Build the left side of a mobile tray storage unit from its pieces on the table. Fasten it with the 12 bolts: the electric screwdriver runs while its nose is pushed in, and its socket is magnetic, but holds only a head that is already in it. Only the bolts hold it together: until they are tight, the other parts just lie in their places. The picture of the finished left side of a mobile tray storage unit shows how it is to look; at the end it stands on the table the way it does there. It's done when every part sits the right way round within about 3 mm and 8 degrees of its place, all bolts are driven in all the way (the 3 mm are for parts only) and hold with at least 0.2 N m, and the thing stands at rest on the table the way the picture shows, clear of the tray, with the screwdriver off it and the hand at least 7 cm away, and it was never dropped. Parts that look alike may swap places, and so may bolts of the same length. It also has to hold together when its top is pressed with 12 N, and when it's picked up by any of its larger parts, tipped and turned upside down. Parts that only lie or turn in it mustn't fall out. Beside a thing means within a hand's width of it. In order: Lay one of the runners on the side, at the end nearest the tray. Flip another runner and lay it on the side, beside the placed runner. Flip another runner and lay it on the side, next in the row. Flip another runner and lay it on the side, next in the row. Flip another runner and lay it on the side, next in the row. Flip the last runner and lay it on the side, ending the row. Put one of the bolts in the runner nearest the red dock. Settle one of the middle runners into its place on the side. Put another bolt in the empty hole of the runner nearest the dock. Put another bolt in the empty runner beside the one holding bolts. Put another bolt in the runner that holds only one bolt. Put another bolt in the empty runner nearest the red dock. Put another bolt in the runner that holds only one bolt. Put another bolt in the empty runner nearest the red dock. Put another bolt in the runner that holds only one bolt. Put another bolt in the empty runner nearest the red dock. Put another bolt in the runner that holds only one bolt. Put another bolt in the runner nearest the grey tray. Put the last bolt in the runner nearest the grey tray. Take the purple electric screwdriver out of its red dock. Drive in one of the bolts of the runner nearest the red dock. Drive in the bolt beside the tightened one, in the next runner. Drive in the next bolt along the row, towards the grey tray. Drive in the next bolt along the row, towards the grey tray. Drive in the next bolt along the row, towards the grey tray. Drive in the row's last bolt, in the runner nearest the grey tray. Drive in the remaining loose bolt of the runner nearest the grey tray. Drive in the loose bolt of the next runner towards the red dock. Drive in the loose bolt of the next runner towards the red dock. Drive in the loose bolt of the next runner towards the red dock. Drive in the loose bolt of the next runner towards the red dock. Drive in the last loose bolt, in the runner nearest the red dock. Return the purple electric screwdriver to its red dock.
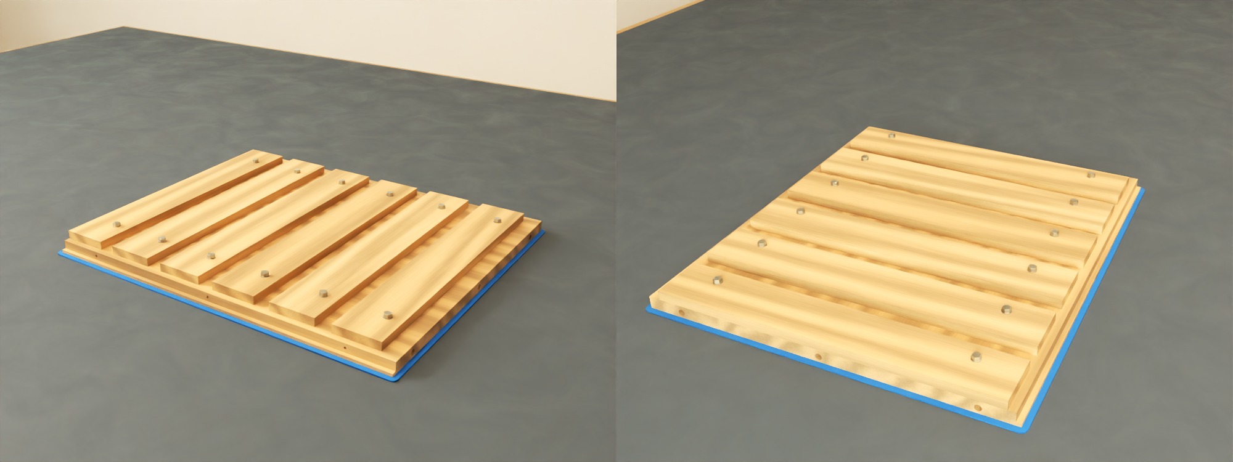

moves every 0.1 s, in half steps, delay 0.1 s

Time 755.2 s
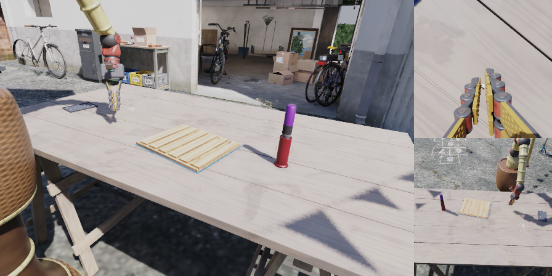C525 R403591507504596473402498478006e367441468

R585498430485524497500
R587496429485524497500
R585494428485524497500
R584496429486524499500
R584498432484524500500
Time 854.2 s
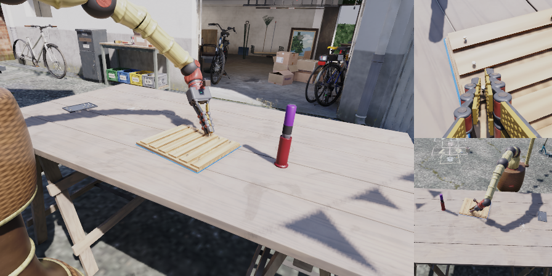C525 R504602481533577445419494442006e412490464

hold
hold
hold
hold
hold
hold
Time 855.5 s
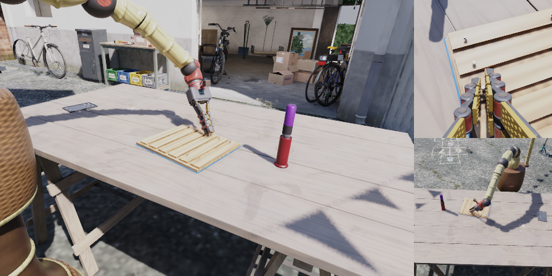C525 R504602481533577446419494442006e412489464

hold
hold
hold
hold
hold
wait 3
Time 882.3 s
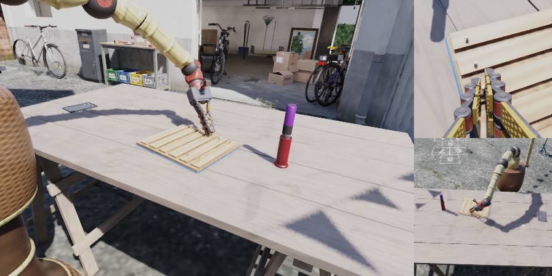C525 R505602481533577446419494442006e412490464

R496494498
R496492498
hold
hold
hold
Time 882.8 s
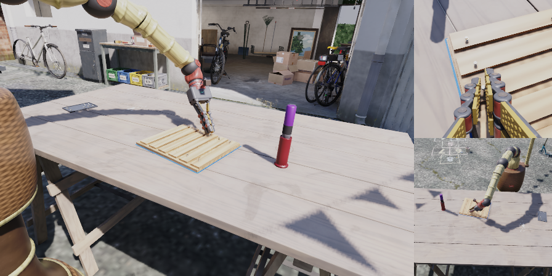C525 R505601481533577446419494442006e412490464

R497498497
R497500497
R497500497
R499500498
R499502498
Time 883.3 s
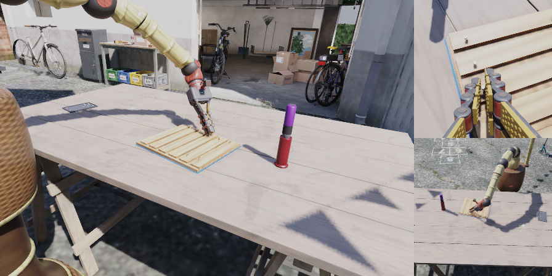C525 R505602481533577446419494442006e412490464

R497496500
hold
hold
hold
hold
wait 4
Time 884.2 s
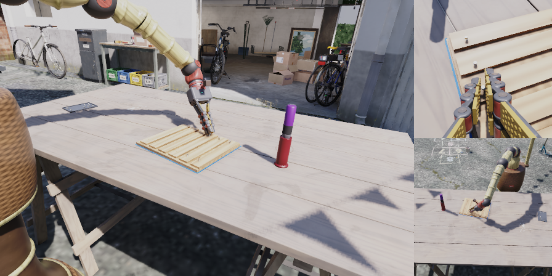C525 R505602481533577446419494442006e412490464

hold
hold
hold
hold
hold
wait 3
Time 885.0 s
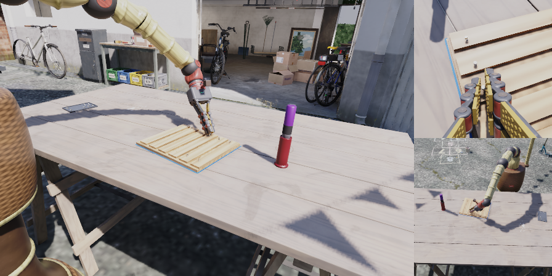C525 R505602481533577446419494442006e412490464

hold
hold
hold
hold
hold
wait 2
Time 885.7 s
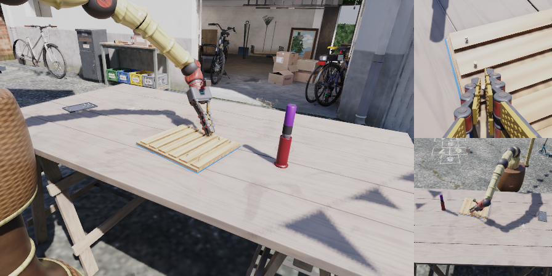C525 R505602481533577446419494442006e412490464

hold
R497494497
R497492497
hold
hold
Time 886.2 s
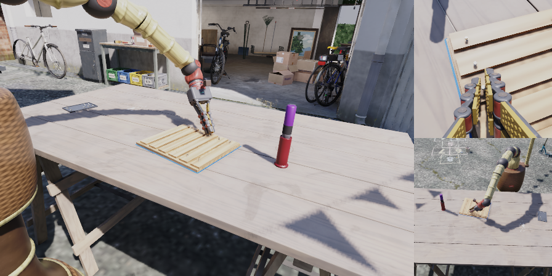C525 R505602481533577446419494442006e412490464

hold
hold
R497498497
R497500497
hold
R497500500
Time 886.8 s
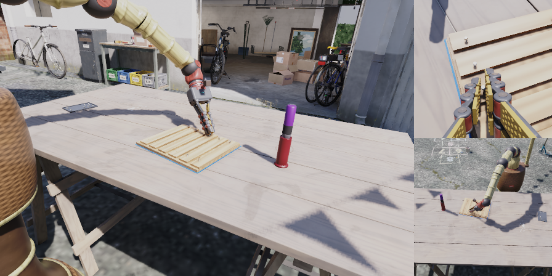C525 R505602481533577446419494442006e412490464

hold
R497496500
hold
hold
hold
hold
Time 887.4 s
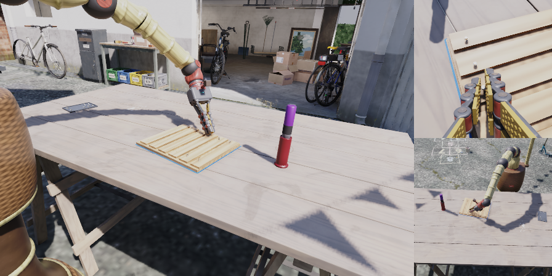C525 R505602481533577446419494442006e412490464

hold
hold
hold
hold
hold
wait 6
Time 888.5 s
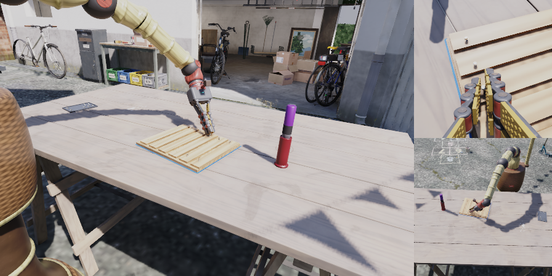C525 R505602481533577446419494442006e412490464

hold
hold
hold
hold
hold
hold
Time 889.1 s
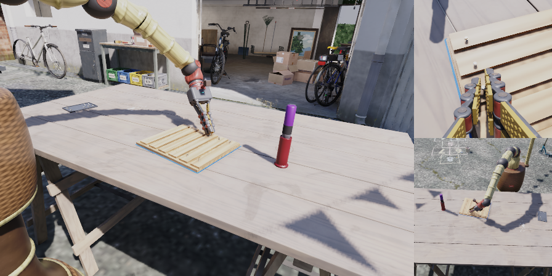C525 R505602481533577446419494442006e412490464

hold
hold
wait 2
R496498498
hold
R495500497
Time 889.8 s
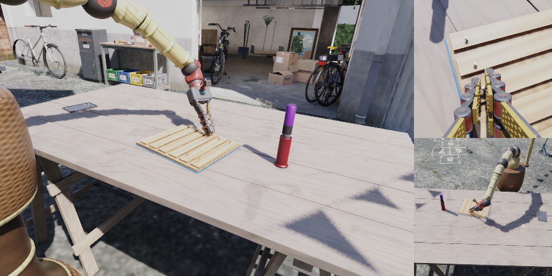C525 R505602481533577446419494442006e412490464

R496502495
hold
R496496498500500500500
hold
hold
hold
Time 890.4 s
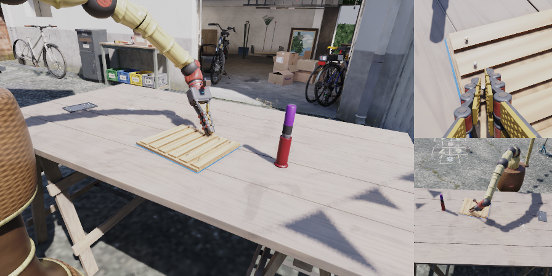C525 R505602481533577446419494442006e412490464

hold
R497496497
hold
hold
hold
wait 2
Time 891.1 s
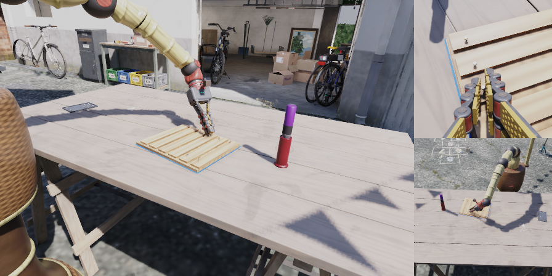C525 R505602481533577446419494442006e412490464

hold
hold
hold
hold
hold
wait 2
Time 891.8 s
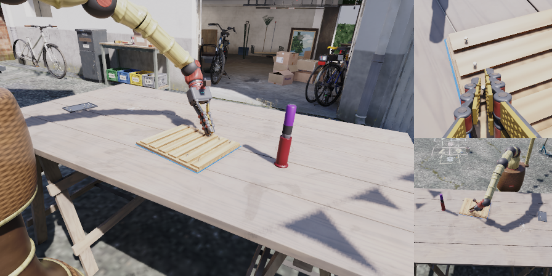C525 R505602481533577446419494442006e412490464

hold
hold
hold
hold
hold
hold
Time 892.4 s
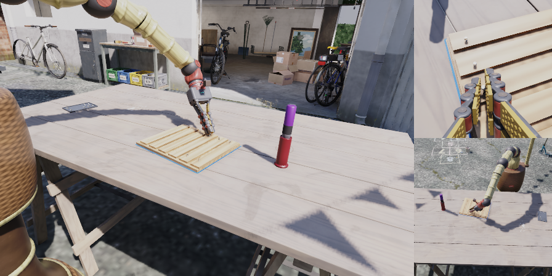C525 R505602481533577446419494442006e412490464

R496494498
R496492498
R499492498
R500494497
R501498494
hold
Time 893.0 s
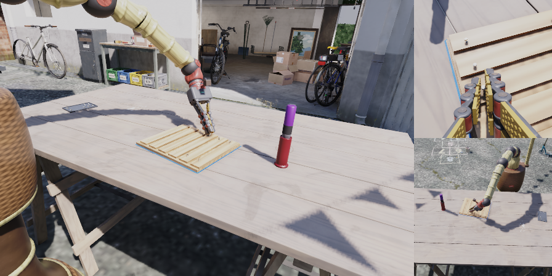C525 R505601480533577446419494442006e412489464

hold
R496496501
R496498501
R496500498
hold
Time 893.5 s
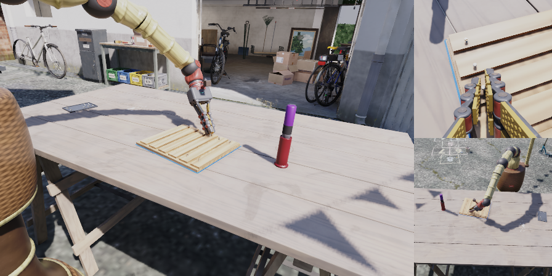C525 R505602480533577446419494442006e412490464

hold
R497502497
hold
R496496498
hold
hold
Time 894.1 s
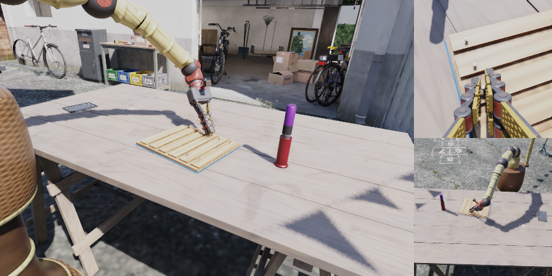C525 R505602480533577446419494442006e413490464

hold
hold
hold
hold
hold
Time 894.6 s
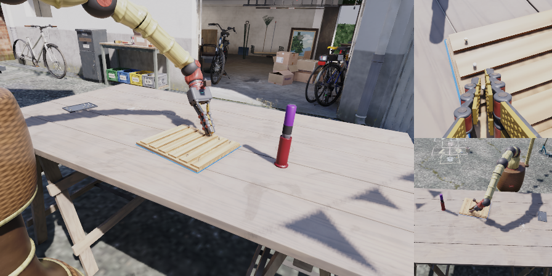C525 R505602480533577446419494442006e412489463

hold
hold
hold
hold
hold
hold
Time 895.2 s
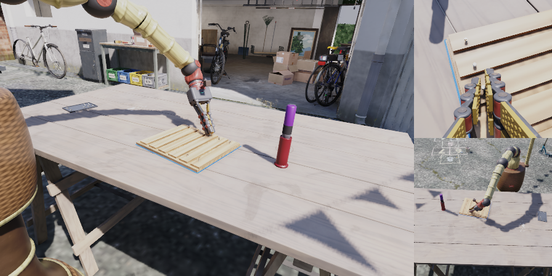C525 R505602480533577446419494442006e412489463

hold
hold
hold
hold
hold
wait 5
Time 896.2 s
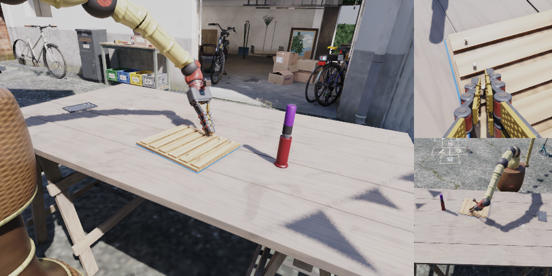C525 R505602480533577446419494442006e412489463

hold
hold
hold
hold
hold
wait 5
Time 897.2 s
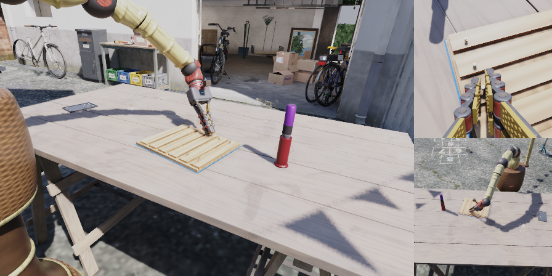C525 R505602480533577446419494442006e412489463

hold
hold
hold
hold
hold
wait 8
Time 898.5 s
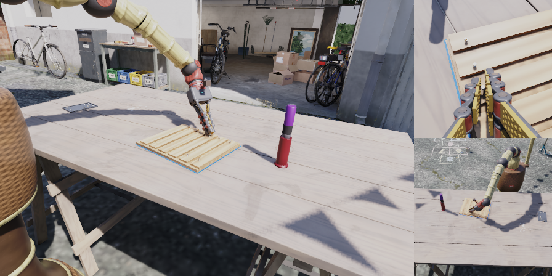C525 R505602480533577446419494442006e412489463

hold
hold
hold
hold
hold
hold
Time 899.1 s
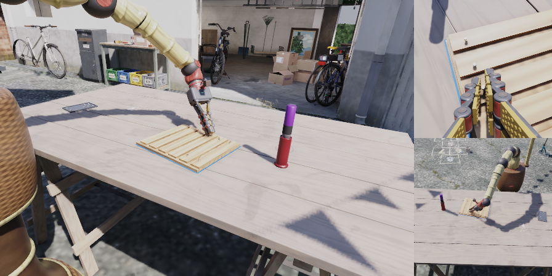C525 R505602480533577446419494442006e412489463

hold
hold
hold
hold
hold
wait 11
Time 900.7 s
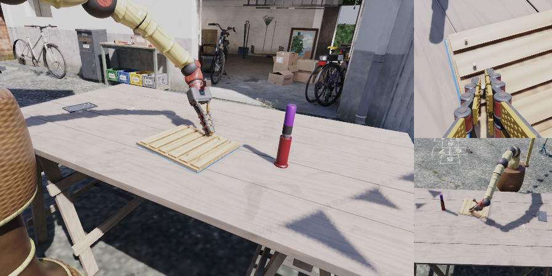C525 R505602480533577446419494442006e412489463

hold
hold
hold
hold
hold
hold
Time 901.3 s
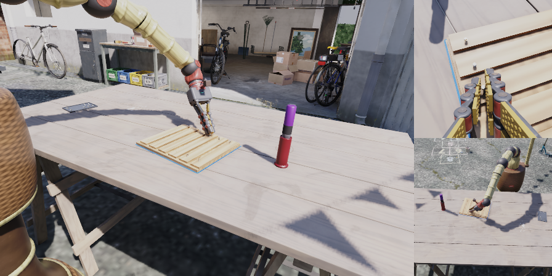C525 R505602480533577446419494442006e412489463

hold
hold
hold
hold
hold
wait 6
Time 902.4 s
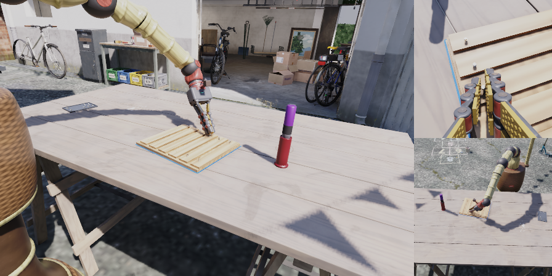C525 R505602480533577446419494442006e412489463

hold
hold
hold
hold
hold
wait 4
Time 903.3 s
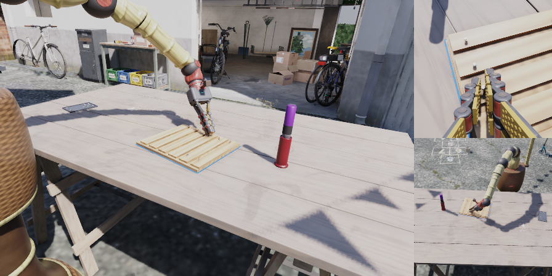C525 R505602480533577446419494442006e412489463

hold
hold
hold
hold
hold
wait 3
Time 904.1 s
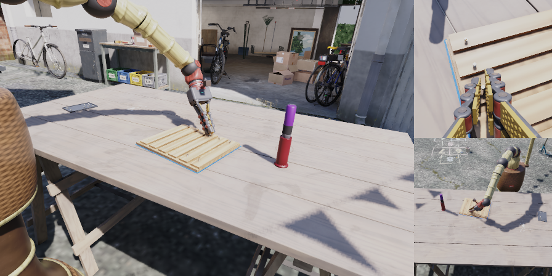C525 R505602480533577446419494442006e412489463

hold
hold
hold
hold
hold
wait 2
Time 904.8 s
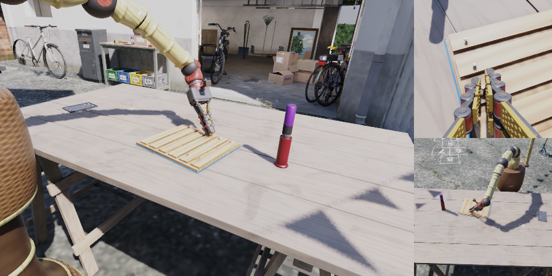C525 R505602480533577446419494442006e412489463

hold
hold
hold
hold
hold
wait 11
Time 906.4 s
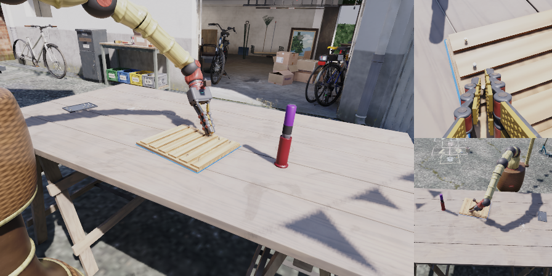C525 R505602480533577446419494442006e412489463

hold
hold
hold
hold
hold
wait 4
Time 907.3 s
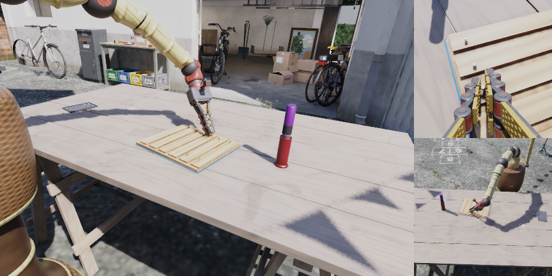C525 R505602480533577446419494442006e412489463

hold
hold
hold
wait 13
R496490498
R494484499502500496500
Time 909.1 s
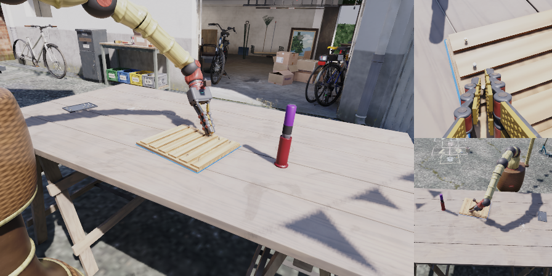C525 R505602480533577446419494442006e412489463

R491482502505496491500
R488488505507494489500
R490494503505494491500
R496498501
R499500498
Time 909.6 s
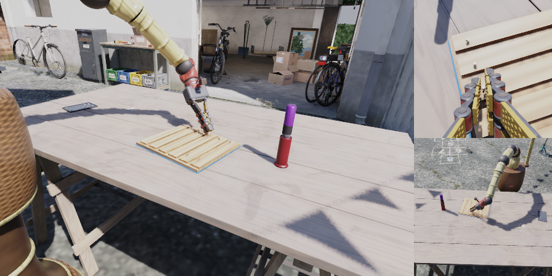C525 R503600481539577449420501440006e410483463

hold
hold
hold
hold
hold
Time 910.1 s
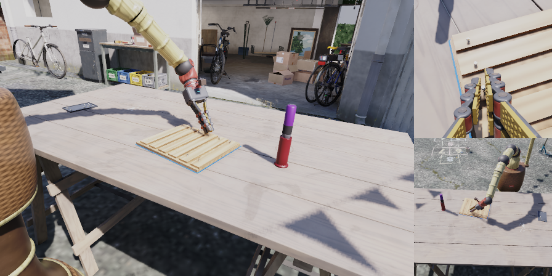C525 R504600481540577450421502439006e410483463

hold
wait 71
R499500498
R499502498
R497502500
R498500501
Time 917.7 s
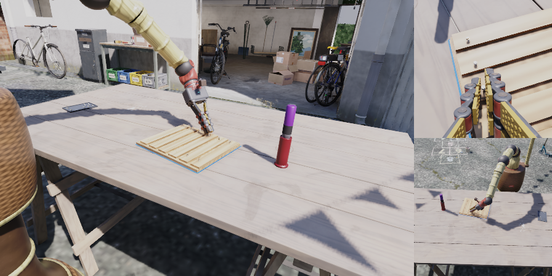C525 R504601481540577450421502439006e410484463

hold
R497498500
R494500499
hold
R497496500
